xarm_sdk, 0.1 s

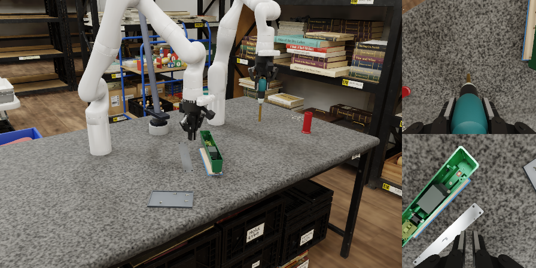R 438 -95 154, -4 1 -100, 29 -96 -2, 9. L 401 310 283, 0 0 -100, -47 -88 0, 37. Camera 1412 -773 628, -75 55 -37, 59 81 1
right.set_servo_cartesian([438.2, -95.3, 153.5, -178.9, 1.8, 16.7])
right.set_gripper_position(92)
left.set_servo_cartesian([400.6, 309.8, 282.9, -179.9, 0.0, -28.3])
left.set_gripper_position(364)

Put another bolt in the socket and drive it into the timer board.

right.set_servo_cartesian([466.5, -140.9, 153.9, -178.5, 2.7, 2.7])
right.set_gripper_position(96)
left.set_servo_cartesian([400.7, 309.7, 283.8, -179.9, 0.1, -28.3])
left.set_gripper_position(269)
